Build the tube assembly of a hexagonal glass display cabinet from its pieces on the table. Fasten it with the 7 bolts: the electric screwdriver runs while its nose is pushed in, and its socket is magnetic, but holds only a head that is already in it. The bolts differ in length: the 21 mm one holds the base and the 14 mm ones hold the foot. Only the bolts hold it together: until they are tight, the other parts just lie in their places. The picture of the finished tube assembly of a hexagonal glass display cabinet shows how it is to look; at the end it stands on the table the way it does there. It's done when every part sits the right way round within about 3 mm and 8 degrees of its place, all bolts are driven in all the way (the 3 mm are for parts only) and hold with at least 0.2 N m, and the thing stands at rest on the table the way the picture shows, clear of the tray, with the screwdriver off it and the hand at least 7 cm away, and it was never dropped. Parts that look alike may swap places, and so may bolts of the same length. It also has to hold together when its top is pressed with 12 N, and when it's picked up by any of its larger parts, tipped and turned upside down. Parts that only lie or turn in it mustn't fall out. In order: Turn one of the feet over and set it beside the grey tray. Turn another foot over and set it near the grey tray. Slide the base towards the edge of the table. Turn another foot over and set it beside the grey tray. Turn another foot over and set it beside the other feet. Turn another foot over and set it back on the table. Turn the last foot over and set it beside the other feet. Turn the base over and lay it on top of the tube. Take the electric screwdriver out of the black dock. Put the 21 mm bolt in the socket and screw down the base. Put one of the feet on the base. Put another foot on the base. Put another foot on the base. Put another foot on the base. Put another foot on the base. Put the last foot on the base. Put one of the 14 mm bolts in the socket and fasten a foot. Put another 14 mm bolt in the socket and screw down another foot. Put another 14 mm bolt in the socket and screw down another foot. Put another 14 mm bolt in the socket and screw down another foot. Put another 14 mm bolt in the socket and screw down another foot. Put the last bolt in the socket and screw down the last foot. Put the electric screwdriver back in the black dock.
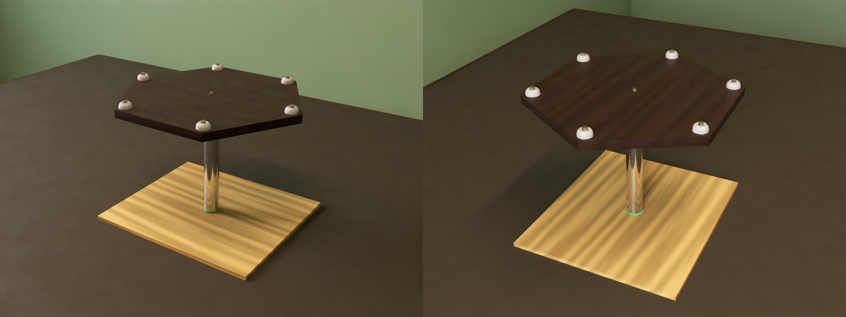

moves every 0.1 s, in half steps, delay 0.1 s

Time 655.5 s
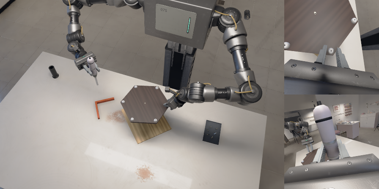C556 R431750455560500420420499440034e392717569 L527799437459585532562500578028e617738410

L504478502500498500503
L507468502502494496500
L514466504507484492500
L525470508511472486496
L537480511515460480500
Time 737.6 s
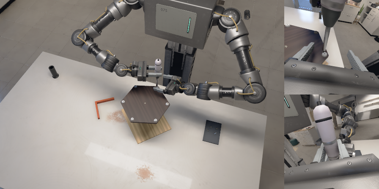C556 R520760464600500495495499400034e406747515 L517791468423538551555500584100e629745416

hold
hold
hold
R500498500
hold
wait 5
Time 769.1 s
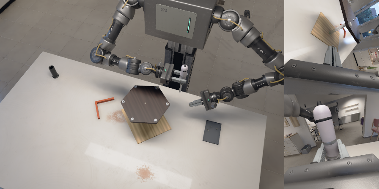C556 R552754447595500468468500405034e432765499 L561810441409542496469441574002e670737440

L472476525439522523500
L469474525439520523500
L470472524441516522500
L471470518448512519500
L472468513460508514500e484516493
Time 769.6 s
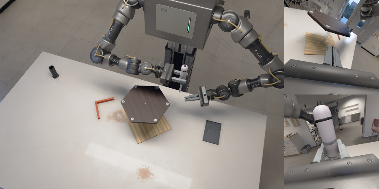C556 R552754447595500468468500405034e432765499 L554804447402521496493483598002e667744441

Re496494498 L469468510475506510500
L469466507487504506500
L474470503
L480478501
L490488500500500500500
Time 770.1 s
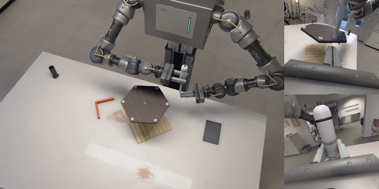C556 R552754447595500468468500405034e431764499 L547796448401515497497499600002e664746439

hold
L500498500
hold
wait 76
L497496500
L496490501
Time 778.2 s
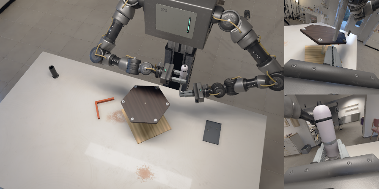C556 R552754447595500468468500405034e431764499 L546795448401515497497499600002e664746439

L497486500
L500488500
L500490500
L500492500
L500492500
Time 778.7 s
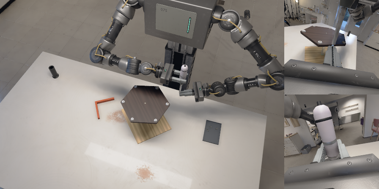C556 R552754447595500468468500405034e431764499 L546792448401515497497499600002e664745438

L500494500
L498494501
L498494501
L500494500
L500492500
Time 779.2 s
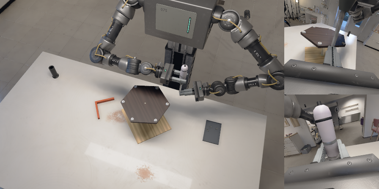C556 R552754447595500468468500405034e431764499 L546791448401515497497499600002e665744438

L500492500
L498490501
L498490501
hold
L500492500498500504500
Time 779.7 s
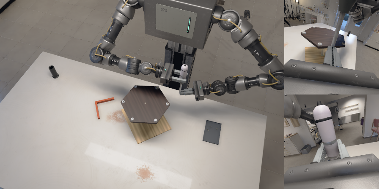C556 R552753447595500468468500405034e431764498 L546790448401516497497499600002e665743438

L500494500499500506500
L498494501499500508500
L497494503500500513500
L497494503500500516500
L497496500499500518500
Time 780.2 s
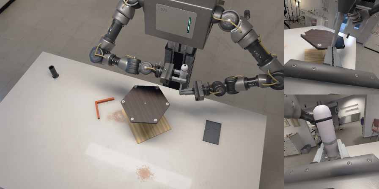C556 R552753447595500469469500405034e431764498 L545789448401510497497499600002e665745439

L497496500498500517500
L497498500500500513500
L498500501
L498504501500500503500
hold
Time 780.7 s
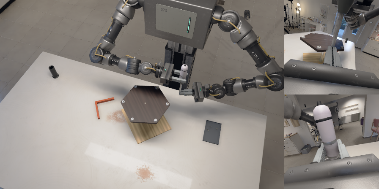C556 R552754447595500468468500405034e431764498 L545790448400500497497499600002e663749440

hold
L500500500
hold
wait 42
L498500501500500500540
L498500501500500500540
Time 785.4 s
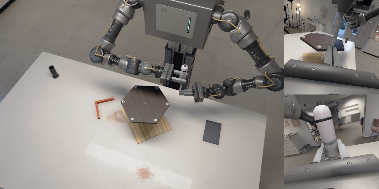C556 R552754447595500468468499405034e431764499 L545790448400500497497499600002e663749440

L500498500500500500540
L500498500501500502540
L500500500500500500540
L498502501500500500540
L500500500500500500540
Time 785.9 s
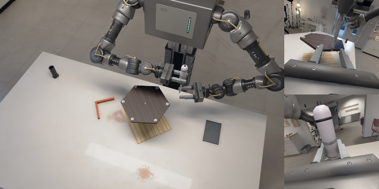C556 R552754447595500468468500405034e431764499 L545790448400500497497499600055e663749440

L500500500500500500538
hold
hold
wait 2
L501500502
L504500502
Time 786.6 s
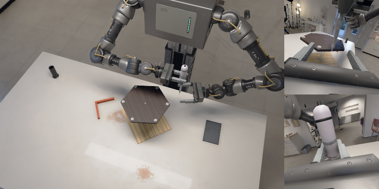C556 R552754447595500468468500405034e431764499 L545790448400500497497499600100e663749440

L508500501
L514500501
L523502502
R497496497 L519502495500500497500
R495492494 L507502484501500494500
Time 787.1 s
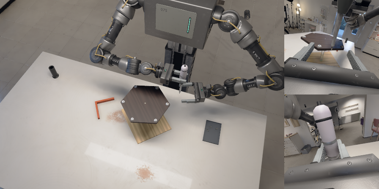C556 R552754447595500468468500405034e431764499 L548790448400500497497499600100e664748441

R485482484 L480500469500502490500
R475472472 L456502456499504486500
R458462454 L435502445499504483500e457490450
R445454439 L423500436501504479500
R435456429 L419498432500506477500
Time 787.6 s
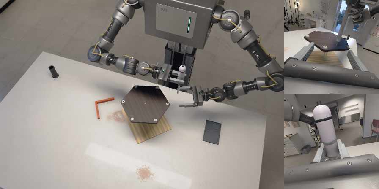C556 R547749441595500469469500405034e428759496 L542791440400509499499500600100e661745435

R435468426 L420498433500506477500
R435484426 L424498435498504478500
R437500428 L426498437499504480500
R435516429 L428498440499504480500
R434530428 L432498444501504482500e427472451
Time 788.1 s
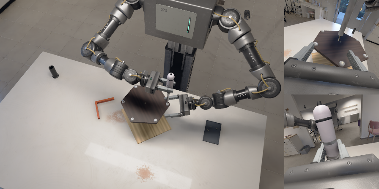C556 R531743423595500469469500405034e423749492 L522790423404526503503500600100e644741421

R442542434 L446498456500502484500
R456546446 L466498471500502490500
R471544461 L486500489
R483542475 L497498497
R493536488
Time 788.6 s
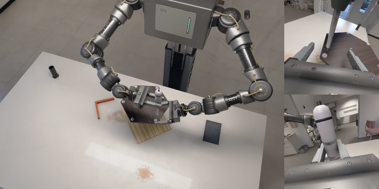C556 R518753408595500469469500405034e424747490 L510790414407537506506499600100e632737413

R497528497
R498518501
R498512501
R500506503
R501502502 L501500502
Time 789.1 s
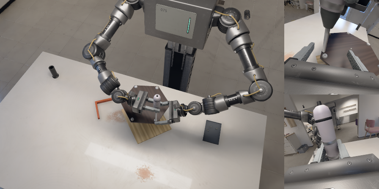C556 R516760406595500468468500405034e426749489 L510790413407537506506499600100e632737413

hold
hold
hold
hold
hold
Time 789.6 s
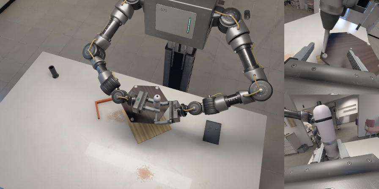C556 R516761406595500468468500405034e426749489 L510790413407537506506499600100e632737413

hold
hold
hold
hold
hold
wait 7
